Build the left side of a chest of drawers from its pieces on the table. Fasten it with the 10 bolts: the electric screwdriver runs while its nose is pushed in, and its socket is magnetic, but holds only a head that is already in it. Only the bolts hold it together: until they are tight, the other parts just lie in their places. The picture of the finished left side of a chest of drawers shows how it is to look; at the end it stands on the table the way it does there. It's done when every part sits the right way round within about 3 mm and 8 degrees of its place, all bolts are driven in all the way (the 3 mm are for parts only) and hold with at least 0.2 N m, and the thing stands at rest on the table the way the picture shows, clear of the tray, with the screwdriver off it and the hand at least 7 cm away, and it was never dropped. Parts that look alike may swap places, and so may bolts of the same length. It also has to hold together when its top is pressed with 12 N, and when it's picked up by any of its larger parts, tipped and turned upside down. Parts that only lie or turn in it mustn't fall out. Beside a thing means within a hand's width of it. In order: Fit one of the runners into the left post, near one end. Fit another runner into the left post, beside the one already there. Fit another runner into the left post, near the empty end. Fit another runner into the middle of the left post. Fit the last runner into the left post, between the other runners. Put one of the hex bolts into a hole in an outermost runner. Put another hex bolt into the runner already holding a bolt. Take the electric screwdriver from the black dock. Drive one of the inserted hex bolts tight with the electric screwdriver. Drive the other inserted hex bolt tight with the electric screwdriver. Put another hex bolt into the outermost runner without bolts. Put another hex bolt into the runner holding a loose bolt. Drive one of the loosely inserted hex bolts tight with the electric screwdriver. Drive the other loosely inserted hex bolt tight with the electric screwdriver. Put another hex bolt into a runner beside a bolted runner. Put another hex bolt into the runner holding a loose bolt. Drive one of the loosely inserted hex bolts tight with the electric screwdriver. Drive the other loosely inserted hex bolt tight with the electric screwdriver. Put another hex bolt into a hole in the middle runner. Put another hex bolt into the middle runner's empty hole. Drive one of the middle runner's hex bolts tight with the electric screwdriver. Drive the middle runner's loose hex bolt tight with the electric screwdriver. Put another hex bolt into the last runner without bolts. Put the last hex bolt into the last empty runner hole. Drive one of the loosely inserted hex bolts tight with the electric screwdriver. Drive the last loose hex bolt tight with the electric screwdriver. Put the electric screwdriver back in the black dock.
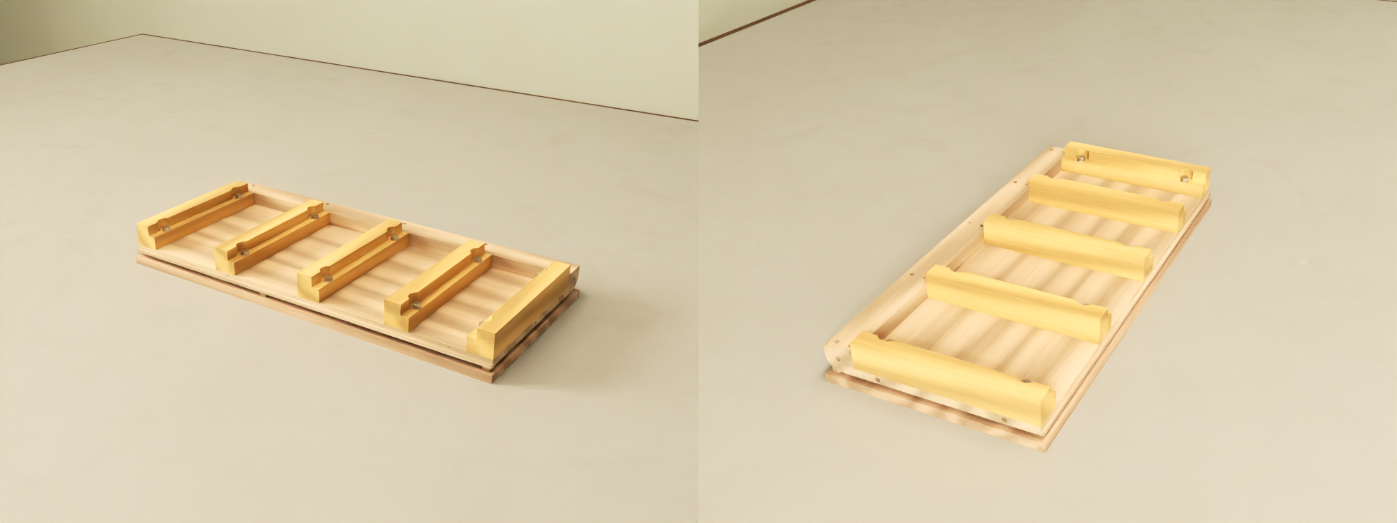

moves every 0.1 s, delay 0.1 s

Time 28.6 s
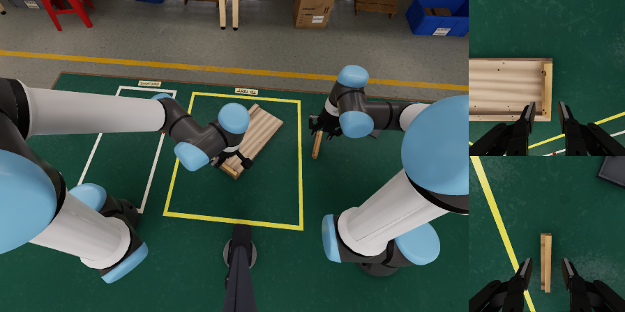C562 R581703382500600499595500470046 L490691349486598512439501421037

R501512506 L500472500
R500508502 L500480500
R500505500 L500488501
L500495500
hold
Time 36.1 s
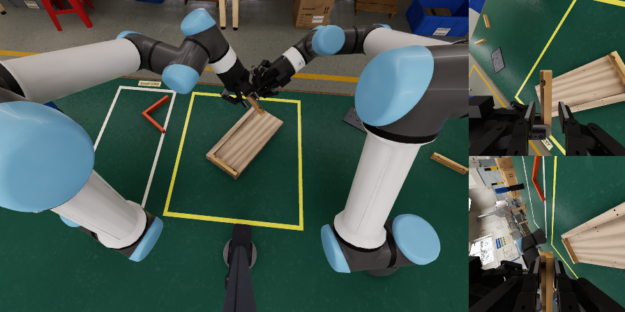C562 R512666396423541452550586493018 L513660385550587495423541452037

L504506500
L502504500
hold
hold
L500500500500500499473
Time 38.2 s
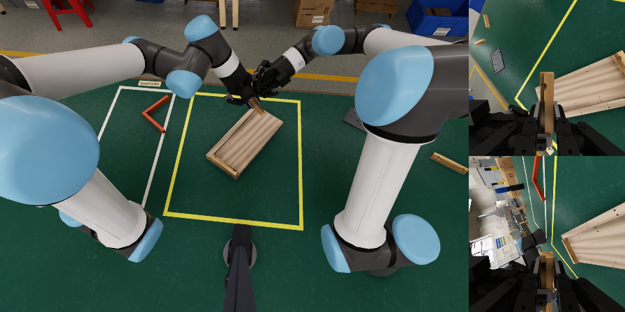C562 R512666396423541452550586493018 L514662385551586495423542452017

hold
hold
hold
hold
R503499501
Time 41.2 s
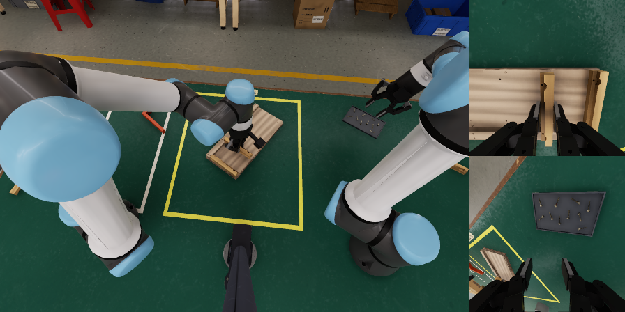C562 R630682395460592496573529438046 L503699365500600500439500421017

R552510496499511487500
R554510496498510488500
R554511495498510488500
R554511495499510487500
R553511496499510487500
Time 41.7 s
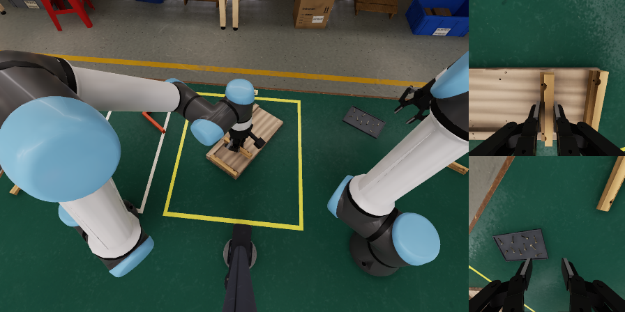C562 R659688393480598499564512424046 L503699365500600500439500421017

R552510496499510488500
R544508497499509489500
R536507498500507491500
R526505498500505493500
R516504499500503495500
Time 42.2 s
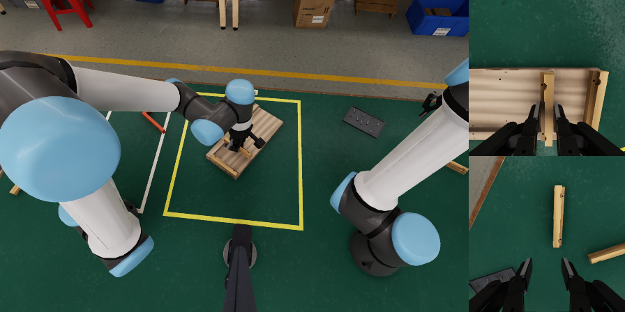C562 R681692391497600500553502415046 L503699365500600500439500421017

R508502500500502497500
hold
hold
hold
hold
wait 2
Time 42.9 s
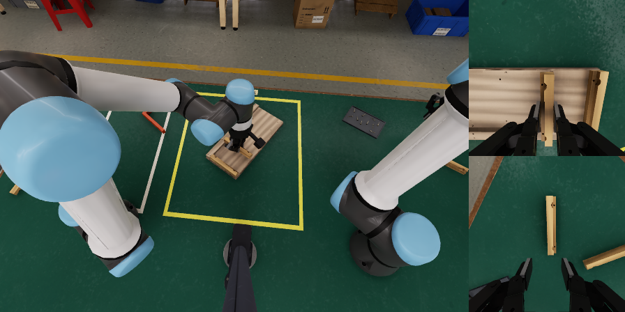C562 R683693391499600500551500414046 L503699365500600500439500421017

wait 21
L500502499501500501500
L501504498
L500506499
L499506500
L499506500
L499505500
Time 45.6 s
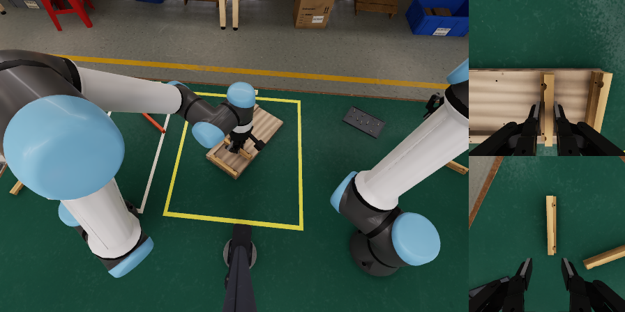C562 R683693391499600500551500414046 L503702364499600501439500421017

L500505501
L500504501
L500503500
L500503500
L500502500500500501500
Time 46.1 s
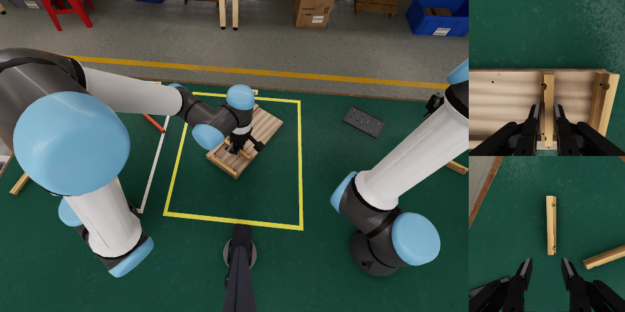C562 R683693391499600500551500414046 L503704365500600501439501421017

hold
hold
hold
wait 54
R502501501 L500502500500500500519
R506504502500499500500
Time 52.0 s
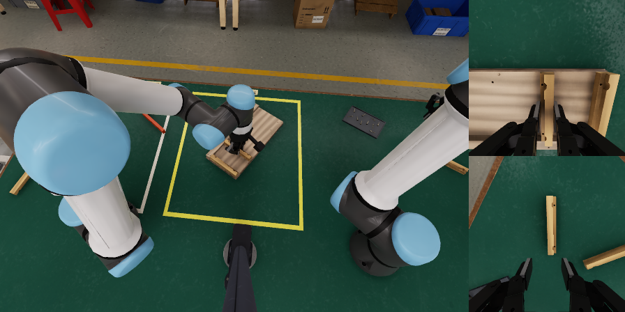C562 R684693391499600500551500414046 L503704365500600501439500421028

R510508503 L500500500
R515513505500499500500 L500495500
R518517506500499499500 L500490500
R517521505500498499500 L500484500
R514520504 L500476499
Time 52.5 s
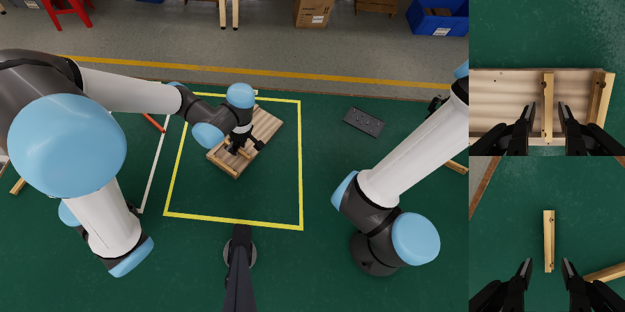C562 R692701394500600499554500416046 L503700365500600501439501421037

R509517502 L500468498
R504512501 L500464499
R501508500 L500465500
R500504501500500500464 L500471501
R500503500 L500479501
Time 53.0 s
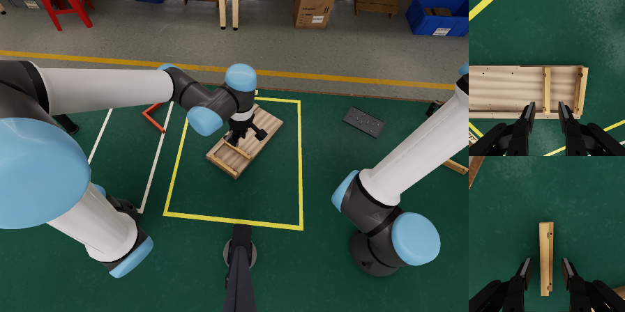C562 R694707395499600499554500416043 L503682364500600501439501421037

R500501500 L499487501
hold
L500499500
hold
hold
hold
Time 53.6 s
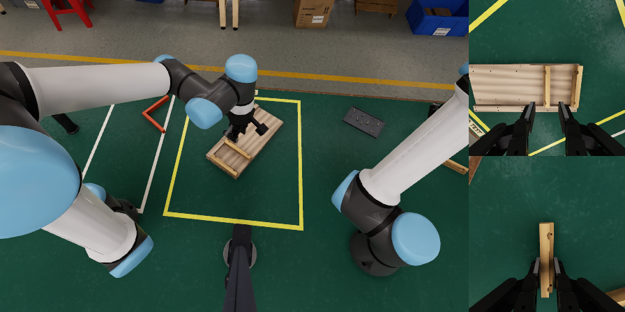C562 R694707395499600499554500416018 L503679364499600501439500421037

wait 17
R500499500 L499500501
R500496500 L494501502500498500500
R499492500 L487501503500496500500
R498486501 L477502504500494500500
R494483501500501500500 L467503507500491500500
R487481502500503500500 L457503509500489501500
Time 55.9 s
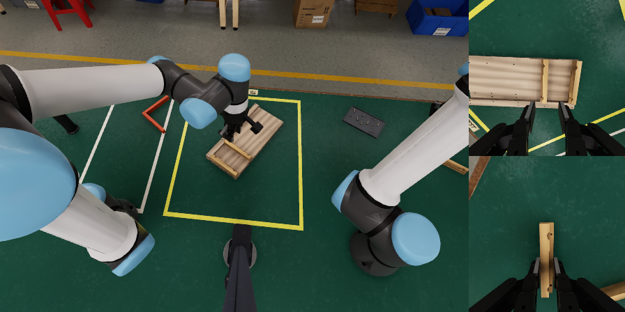C562 R693703395500600500554500416018 L495680366500600501445500416037

R478483502500505500500 L451503511500488501500
R468486503500507500500 L448503512500487500500
R460491504500508500500 L448503512500486500510
R454495505500510500500 L449503511501486501500
R450497506500511501500 L448504510501486502500
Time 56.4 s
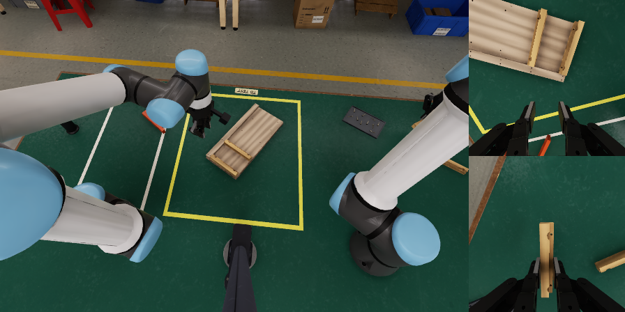C562 R677695396500600500543500410018 L468682372500600500467501405048

R447499506500511501500 L447504507500486502500
R446500506500511501500 L447504503500486501500
R448499505500511500500 L447503499500486501500
R450498504500511501500 L447502496500486501500
R449497505500512501500 L446502493500485501500
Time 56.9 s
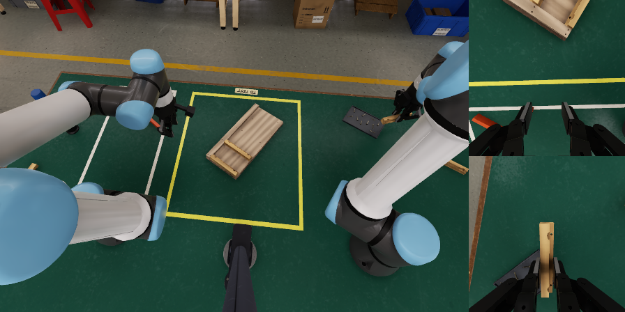C562 R648695398500600499523499403018 L439684373500600501493501400047

R449498505500512501500 L446503490500485501500
R448498505500511500500 L447503490500485502500
R446497506500511501500 L448503490499485502500
R447498506500511501500 L447503490499485501500
R449499506500511501500 L446503490500485501500
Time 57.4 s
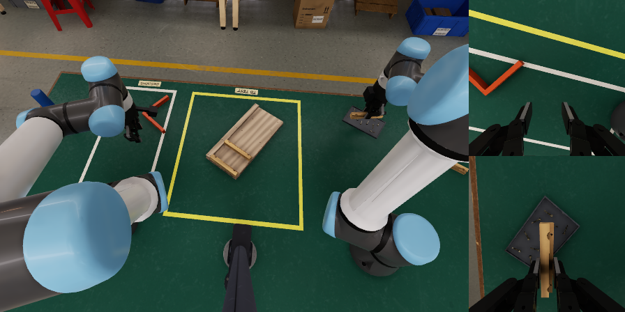C562 R619693401500600499500499400018 L410685367500600500522500402047

R449500506500511501500 L445504490500485501500
R450499506500511501500 L447504489499486501500
R448499506500511501500 L447504488499485501500
R448499506500511501500 L448503488500485501500
R449499504500511500500 L448503488500485501500
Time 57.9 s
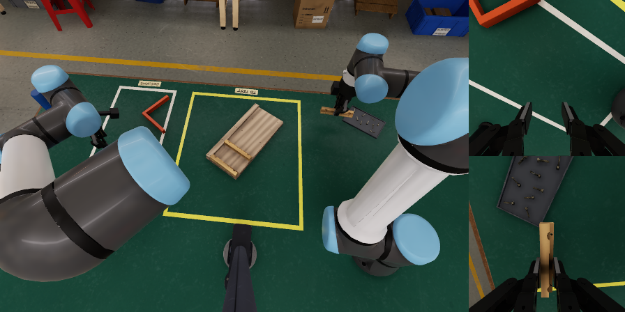C562 R591693404500600499479499402018 L381688361500600500548500412047

R449498504501511500500 L448503488499485501500
R450499505501512501500 L450503487499486501500
R449500505500512501500 L451503484499486501500
R449500505500511501500 L452502481500485501500
R449499506500511501500 L452502477500485501500
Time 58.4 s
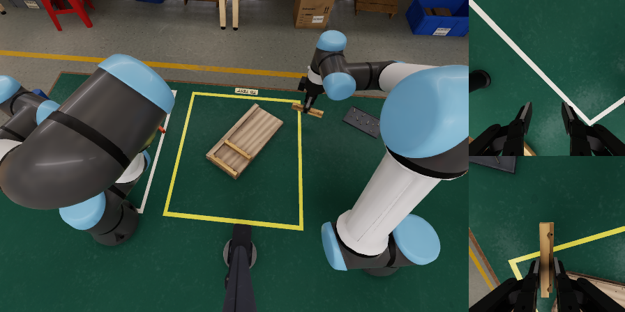C562 R562693405501600499458499409018 L354689352501600500570500429047

R450499505500511501500 L453502472499486501500
R454500504500510501500 L453502469499487501500
R461504503501508501500 L455503468500487501500
R470508503501506501500 L455504469500486501500
R481510502500504500500 L457505470499487501500
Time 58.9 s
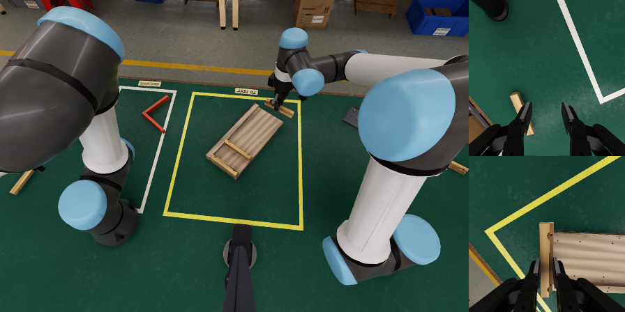C562 R538694407500600499442499419018 L329691336500600501586500450047

R490510502500502500500 L458504471499488501500
R496508501 L464502475499489501500
R499506499 L471501480499491501500
L480500487499494501500
L488501492500496501500
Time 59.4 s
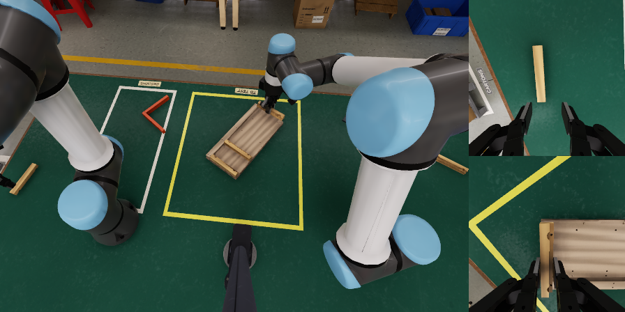C562 R533698407500600499440499420018 L310692322500600500595500468047

R500500501 L494501496
hold
hold
hold
hold
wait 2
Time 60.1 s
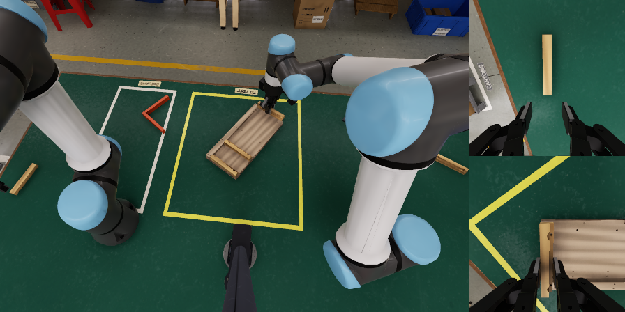C562 R533698408500600499440500420018 L308692321499600500596500471047

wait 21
R501502500
R501505499501500500500
R501507499
R501507499501500501500
R500507500
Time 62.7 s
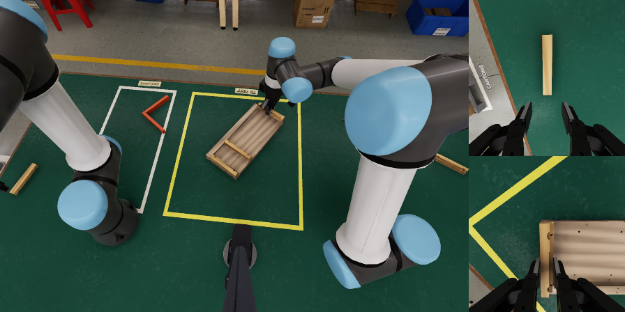C562 R534701407500600500440500420018 L308692321499600500596500471047

R499506501
R498505502
R499504501
R499504500
R500503500
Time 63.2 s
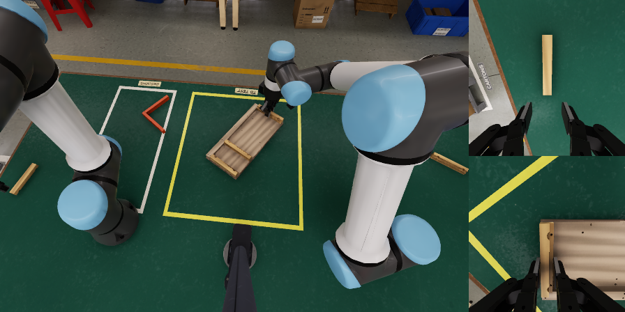C562 R533703408499600500440500420018 L308692321499600500596500471047

R500502500
R500503500
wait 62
R500503500500500499518 L501500502
L502502506
R500501500 L503505512
